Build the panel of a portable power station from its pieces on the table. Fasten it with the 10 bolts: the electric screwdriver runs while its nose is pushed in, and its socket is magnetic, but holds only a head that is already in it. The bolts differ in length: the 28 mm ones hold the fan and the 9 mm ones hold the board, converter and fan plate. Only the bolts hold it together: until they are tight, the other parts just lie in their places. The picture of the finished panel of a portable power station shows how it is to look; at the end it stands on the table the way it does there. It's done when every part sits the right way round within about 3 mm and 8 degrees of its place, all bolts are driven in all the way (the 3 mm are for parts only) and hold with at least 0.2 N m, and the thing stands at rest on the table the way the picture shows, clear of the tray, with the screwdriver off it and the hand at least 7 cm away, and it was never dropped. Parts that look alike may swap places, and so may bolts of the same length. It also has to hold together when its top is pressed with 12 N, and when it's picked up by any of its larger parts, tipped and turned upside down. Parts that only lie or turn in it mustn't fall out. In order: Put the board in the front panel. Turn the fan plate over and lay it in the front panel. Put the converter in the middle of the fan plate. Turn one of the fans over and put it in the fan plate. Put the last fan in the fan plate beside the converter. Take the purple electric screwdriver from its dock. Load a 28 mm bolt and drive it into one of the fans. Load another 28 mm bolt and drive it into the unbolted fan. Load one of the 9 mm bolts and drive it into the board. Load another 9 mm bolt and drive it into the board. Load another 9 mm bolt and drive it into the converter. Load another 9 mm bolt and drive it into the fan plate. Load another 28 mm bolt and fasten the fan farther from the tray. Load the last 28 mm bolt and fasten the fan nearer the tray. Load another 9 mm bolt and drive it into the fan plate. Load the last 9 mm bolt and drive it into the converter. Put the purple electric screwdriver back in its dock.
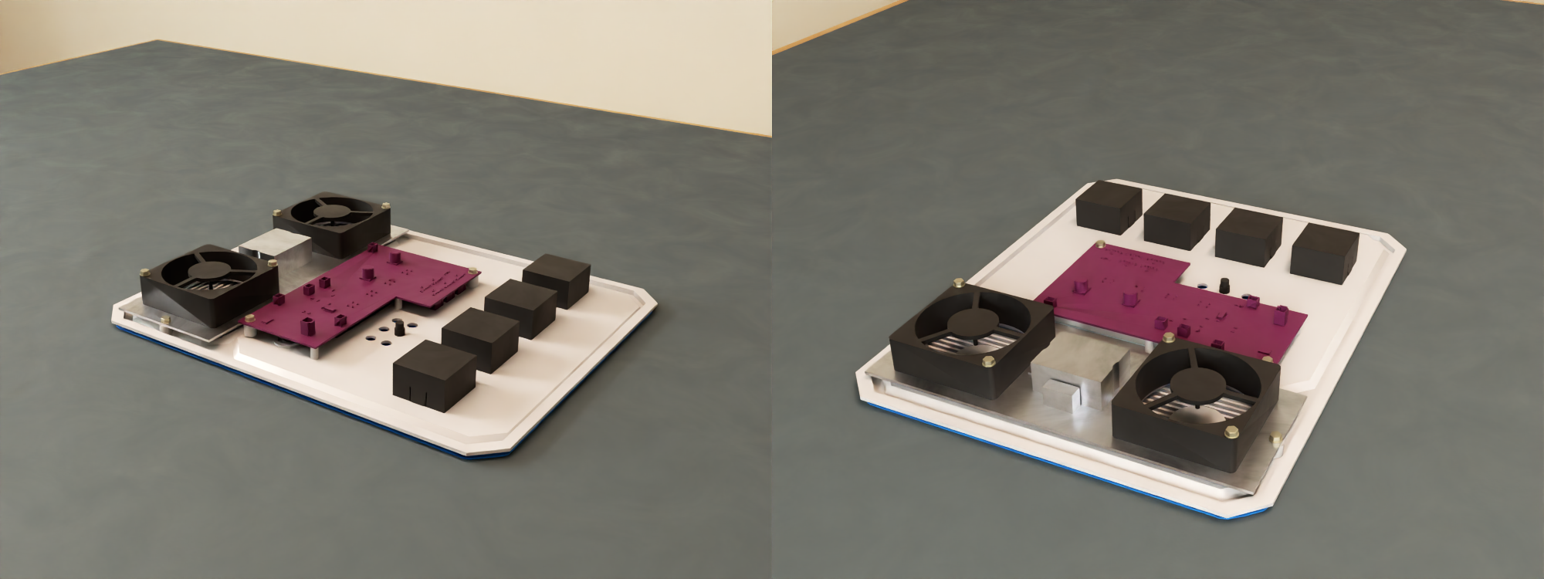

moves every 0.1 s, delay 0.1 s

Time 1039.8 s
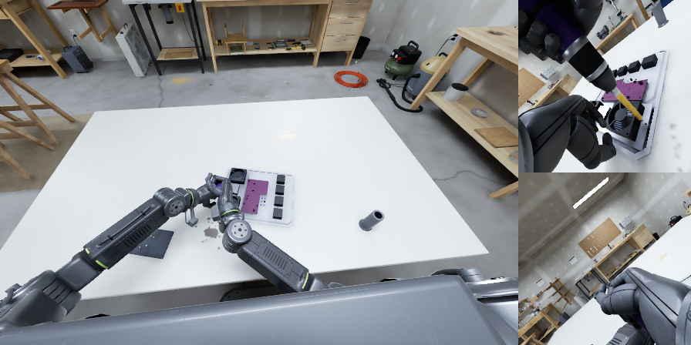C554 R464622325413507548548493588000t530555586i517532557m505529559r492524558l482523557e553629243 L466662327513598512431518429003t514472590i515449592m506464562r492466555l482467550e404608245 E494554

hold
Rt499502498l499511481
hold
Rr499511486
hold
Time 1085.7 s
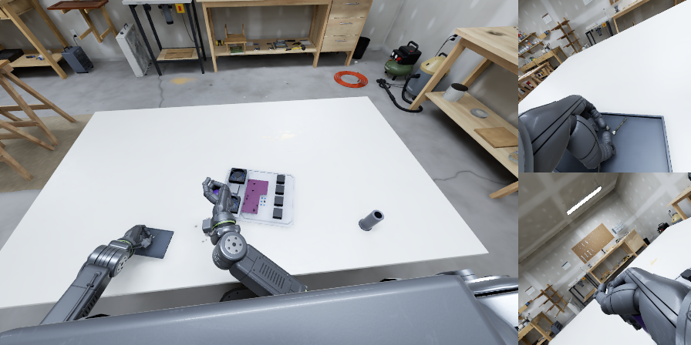C554 R465615317417507556556495583000t530555586i517532557m505530559r493524558l482523557e550629235 L406676297520597513555500416000t515470589i515451591m506464561r492466554l482467549e407609201 E494554

Lt500498500m500500497r500500498l501500498
Li500502500r500500498
Lm500500497r500500498l500500498
Lt500499500i500502500r500500498
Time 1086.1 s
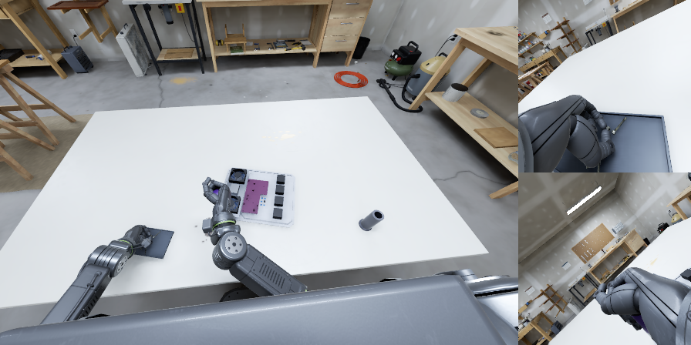C554 R466615317417507556556495583000t530555585i517532557m505530559r493524558l482523557e551629235 L406676297521597513555500416000t515468589i516453590m506464557r492466552l483467547e408609201 E494554

Rt499503498l499512481 L501500500t500498500m500499498l500499499
Li500502500r500499499l500499499
L501501500
Lt500498500r499499499
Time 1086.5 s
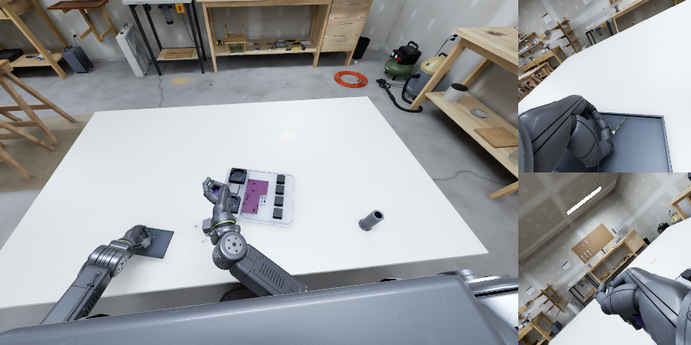C554 R466615317417507556556495583000t530555585i517532557m505530559r493524558l482523557e551629235 L406676297521597513555500416000t515467589i516455590m506463555r492466550l482466545e408609201 E494554

hold
L501501499i500502499
hold
hold
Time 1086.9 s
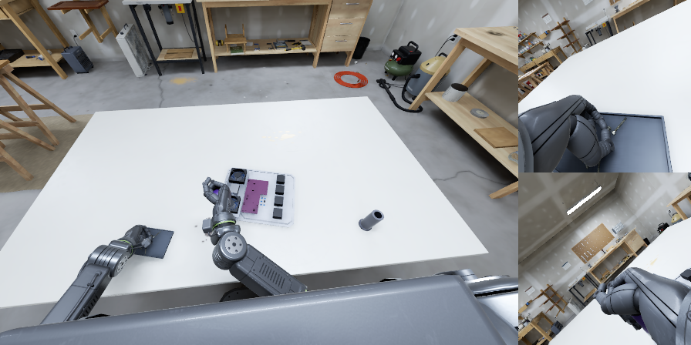C554 R465615317417507556556495583000t530555585i517532557m505530559r493524558l482523557e550629235 L406676297520597513555500416000t515467589i516455591m506463555r491465549l482466545e407609201 E494554

hold
Rt499502499
hold
hold
Le517512496
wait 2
